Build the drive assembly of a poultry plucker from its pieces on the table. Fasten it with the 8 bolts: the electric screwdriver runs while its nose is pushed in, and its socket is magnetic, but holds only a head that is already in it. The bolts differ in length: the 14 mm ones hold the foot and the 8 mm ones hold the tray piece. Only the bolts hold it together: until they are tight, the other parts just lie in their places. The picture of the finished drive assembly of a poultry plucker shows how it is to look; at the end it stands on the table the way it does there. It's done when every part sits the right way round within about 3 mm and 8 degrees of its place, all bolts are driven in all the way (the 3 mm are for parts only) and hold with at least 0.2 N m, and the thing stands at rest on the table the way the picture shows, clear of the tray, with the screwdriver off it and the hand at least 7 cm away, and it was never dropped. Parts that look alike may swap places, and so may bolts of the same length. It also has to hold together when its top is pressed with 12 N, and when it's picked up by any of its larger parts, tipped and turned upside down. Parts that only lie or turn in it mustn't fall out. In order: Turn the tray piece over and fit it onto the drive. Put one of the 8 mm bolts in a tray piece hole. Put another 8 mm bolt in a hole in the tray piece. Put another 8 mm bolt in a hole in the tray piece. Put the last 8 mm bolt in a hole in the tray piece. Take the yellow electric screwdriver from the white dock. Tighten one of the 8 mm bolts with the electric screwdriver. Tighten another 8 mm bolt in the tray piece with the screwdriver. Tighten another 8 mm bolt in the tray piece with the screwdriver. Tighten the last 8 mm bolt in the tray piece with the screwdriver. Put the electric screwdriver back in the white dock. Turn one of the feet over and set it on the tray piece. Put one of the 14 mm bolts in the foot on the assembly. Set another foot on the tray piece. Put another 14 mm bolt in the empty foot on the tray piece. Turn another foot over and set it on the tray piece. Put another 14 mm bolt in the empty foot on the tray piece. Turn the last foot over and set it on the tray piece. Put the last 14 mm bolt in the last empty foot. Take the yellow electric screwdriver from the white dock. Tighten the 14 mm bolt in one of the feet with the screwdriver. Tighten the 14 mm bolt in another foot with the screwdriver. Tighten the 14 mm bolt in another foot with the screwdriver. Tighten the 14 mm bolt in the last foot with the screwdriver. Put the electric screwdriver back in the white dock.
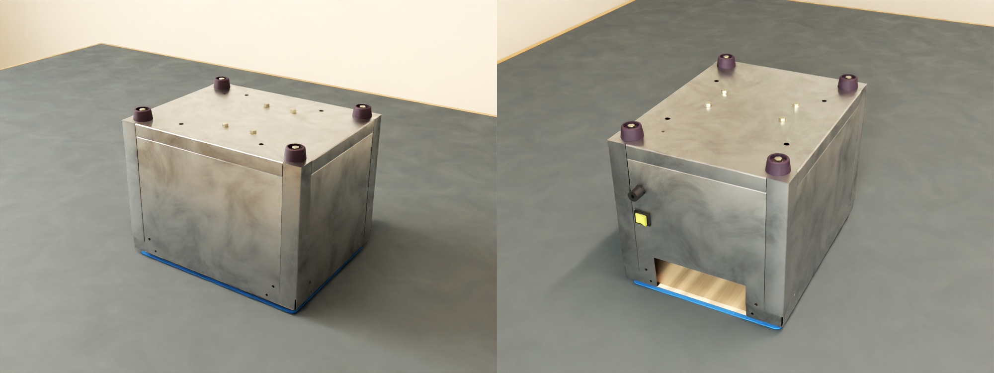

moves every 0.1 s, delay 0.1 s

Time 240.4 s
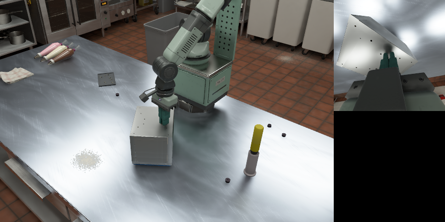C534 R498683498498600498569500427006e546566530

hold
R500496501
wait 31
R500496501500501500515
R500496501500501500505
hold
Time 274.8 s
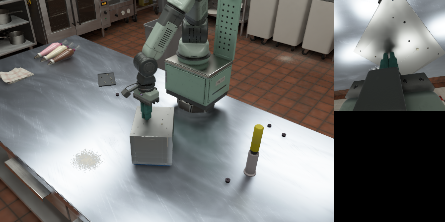C534 R480683506498600498569500427006e524561534

R501500499500513500500
R500498500e511505495
R500497500
R501496501e508502498
hold
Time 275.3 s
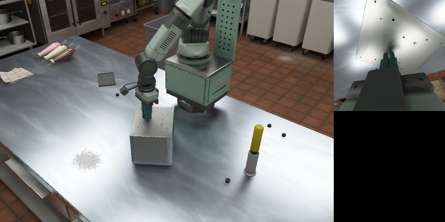C534 R481683506498600498556500417006e533565530

hold
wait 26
R500496500501500500515
R500496500501500500505
hold
R501499500
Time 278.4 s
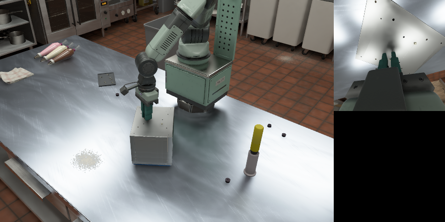C534 R481682506498600499556500417011e534565530

R500499500
R499493500
R496486502500498500500
R487485510500492500500
R477489519500486499500
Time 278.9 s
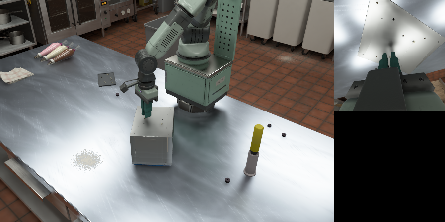C534 R480678507498600499558500418011e533562532

R468495527500481499500
R466501530501478499500
R464504532501477500500
R464505532501477500500
R464506532501477499500
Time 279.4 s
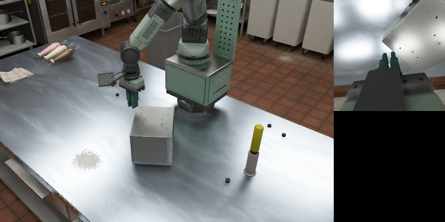C534 R464677520499600499582500442011e518560536

R464506532501477499500
R463506533501477500500
R463505531500477500500
R463505532501476500500
R463506534501476500500
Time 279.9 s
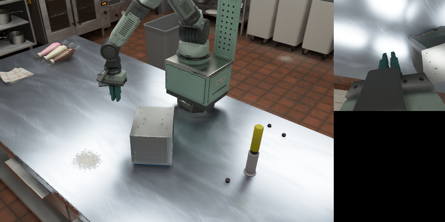C534 R444680537500600500598500481011e498561543

R464508534501475500500
R465508534501475500500
R468507535501475501500
R471507536501475501500
R473507541501474501500
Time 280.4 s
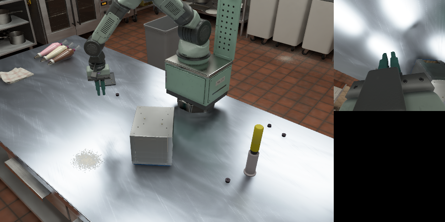C534 R423685557499600503595500531011e477566555

R477508543501473500500
R480508544501473501500
R481508544501474501500
R485508544501474501500
R489509545500474501500
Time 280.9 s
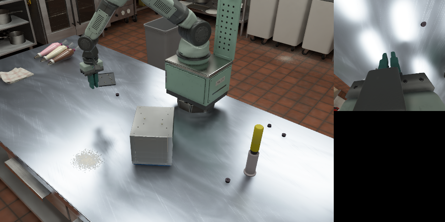C534 R412688578497600504573500569011e467568569

R493510546500474501500
R496511548501475501503
R500512547501475501500
R503512548500475501500
R505510547500476501496
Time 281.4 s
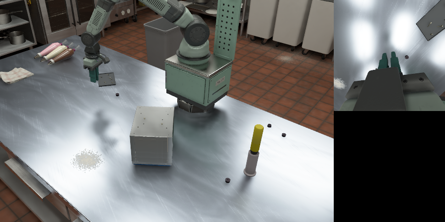C534 R409695605493600502528500596014e459570596

R505509546500476501500
R505508546500476501500
R506508548500476501500
R506508549500476501500
R506509549500476501500
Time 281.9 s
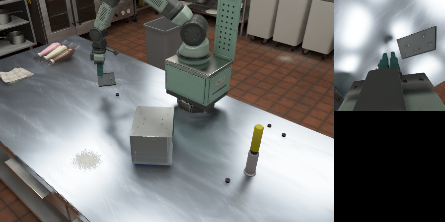C534 R412700631492600498483500599010e460573622

R506510547500477501500
R507512546499478501500
R506518537499482501500
R504525528500486501500
R502525513500492500500
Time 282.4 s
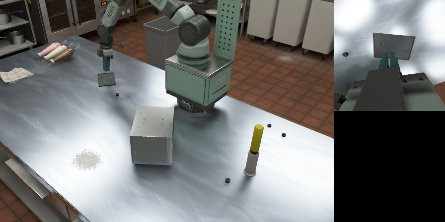C534 R414706652491599494449501586010e464581641

R501519505500497500500
R500509499
R500503500
hold
R500500500
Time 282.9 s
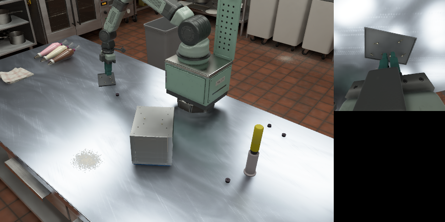C534 R415714656492599494443500582010e463587646

hold
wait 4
R499502500
R499504500
R499506499
R499506499
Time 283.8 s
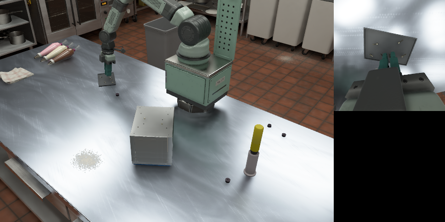C534 R414715656491599494443500582010e462589646

R500506499
R500506499
R500506500
R500505500
R500505500
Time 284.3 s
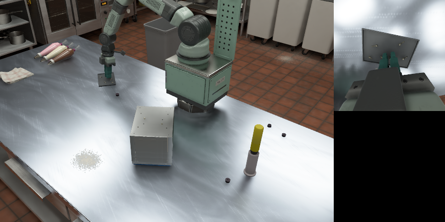C534 R414718655491599494443500582010e461591646

R499504500
R499504500
R500503500
hold
R500501500
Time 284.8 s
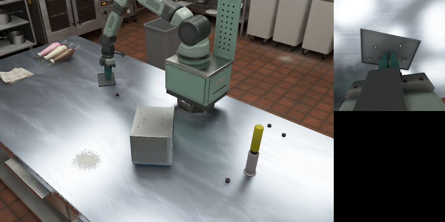C534 R414720655492599494443500582010e461592646

R500502500
R500500500
hold
hold
hold
hold
hold
R500500500500500500490
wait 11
R500494499
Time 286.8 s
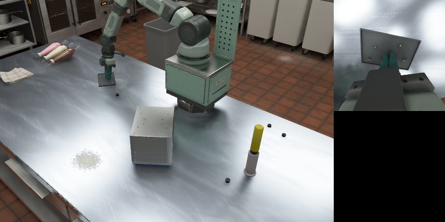C534 R414720655492599494443500582006e461592646

R500485498500499500500
R500478489500496500500
R501475476500492500500
R500478462500488500500
R500485453500485499500
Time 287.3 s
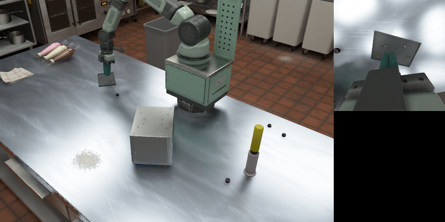C534 R414711648491599493437500578006e462585643

R500488447500484499500
R501488448500483500500
R500488450500483500500
R498488451500483500500
R497488450500483500500
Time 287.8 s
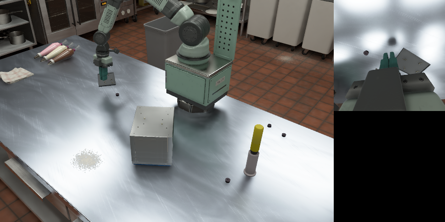C534 R415703619495599492415500552006e460575626

R499489448499483500500
R501488448499483500500
R502487447500483500500
R503486448500483500500
R505487449500483500500
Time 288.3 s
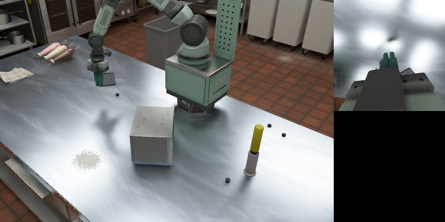C534 R415697593497599490403500526006e460571614

R507488451500482500500
R510489452500481499500
R514490455500482499500
R518490456500481500500
R521489455499480500500
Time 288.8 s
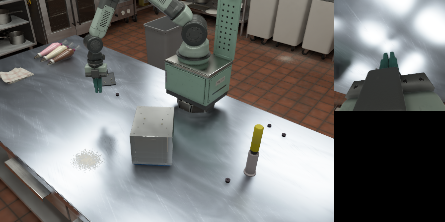C534 R422690565501599490401500488006e462566599

R523488455499480500500
R525487456500480500500
R528487457500480500500
R532488461500481500500
R536489463500481500500
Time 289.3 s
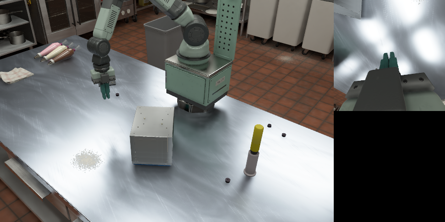C534 R437684542505599491412500453006e467562588

R538490466500481500500
R540490467500481499500
R542491471500481499500
R544492475500481500500
R544493477499481500500
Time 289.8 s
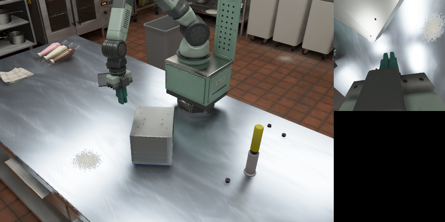C534 R457679527508599493431500427006e472558580

R543494477500482499500
R544492476500482499500
R543490475500481500500
R542490475500481500500
R543491475500482500500
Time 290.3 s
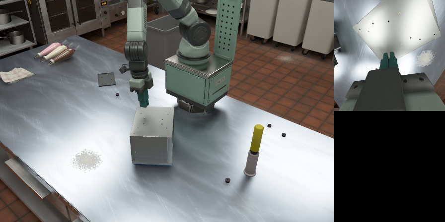C534 R482674514510599496463500407006e481555570

R539500476500483500500
R532513479500486500500
R520521487500491499500
R508522495
R501516500
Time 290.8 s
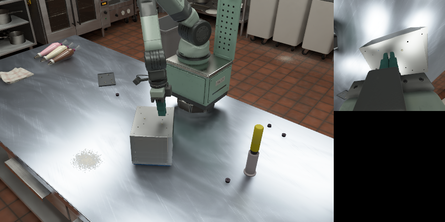C534 R497679505511599499484501401006e483558559

R500509500
R500504499
R500502500
hold
R500501500500500500514
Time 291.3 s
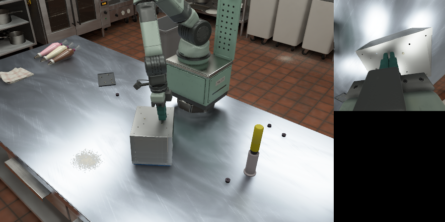C534 R497683505511599499483500401006e482561556

R501501500500500500507
hold
R500501500
hold
hold
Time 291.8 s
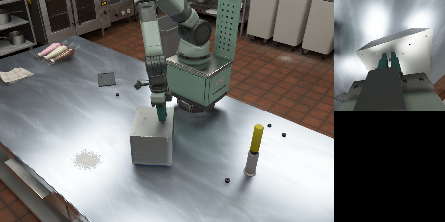C534 R497683505510599498483500401013e482561556

hold
hold
hold
hold
hold
hold
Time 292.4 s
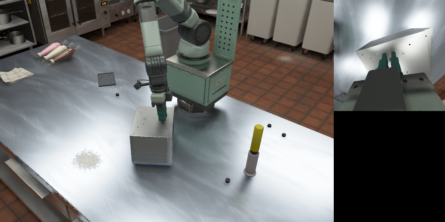C534 R497683505510599498484500401013e482561556

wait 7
R500501501500500499500
R500499501499500492500
R500497501497500482500
R499497501495500472500
R499496500494500466500
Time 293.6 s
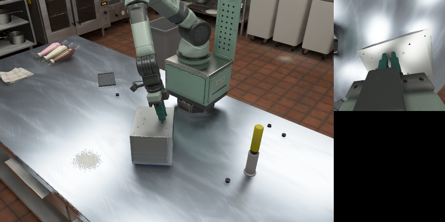C534 R497682506528596496484500401013e474565561

R498495499493500462500
R497496499493500462500
R497497500493500462500
R498497500493500462500
R498498500494500468500
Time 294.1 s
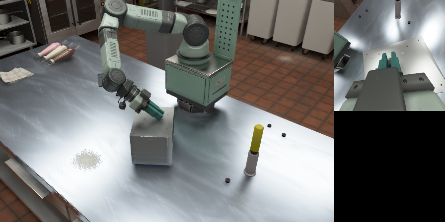C534 R496680505581556487484500401013e444602582

R498499501496499476500
R499499501498499487500
R500501500
R501502500500500499500
hold
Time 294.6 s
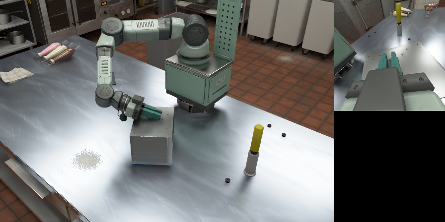C534 R495680506594529485485500401013e440625586

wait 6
R500500500500500500487
hold
hold
hold
hold
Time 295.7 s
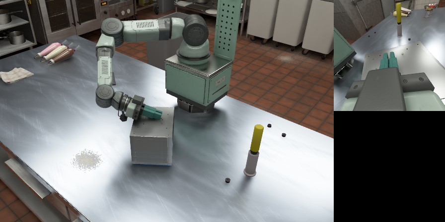C534 R495680506595529485485500401006e440625586

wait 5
R500499500500500502500
R500494500501500507500
R502490500503500516500
R504491499505500526500
R505494498506500534500
R504498497506500538500
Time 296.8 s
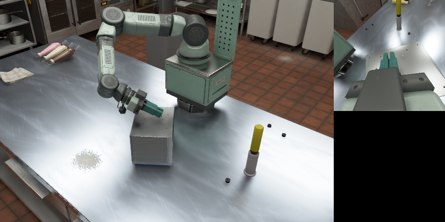C534 R496677505585550487485501401006e442608584

R504501497506500539500
R504502498507500540500
R503503498507500539500
R503503496506500539500e577446452
R502504497505500532500
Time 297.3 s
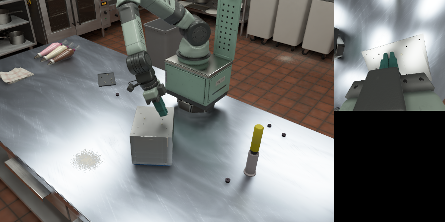C534 R498678504531595496484501401006e470566565

R502508497503500521500
R501509499502500511500
R500506500
R500502500500500501500
hold
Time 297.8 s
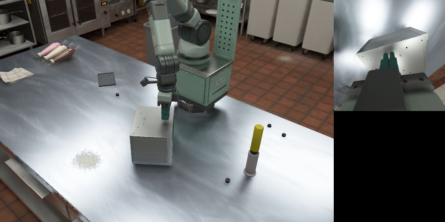C534 R499681503497600500484500401006e490558552

hold
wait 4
R500501500
hold
R500502500
R500502500
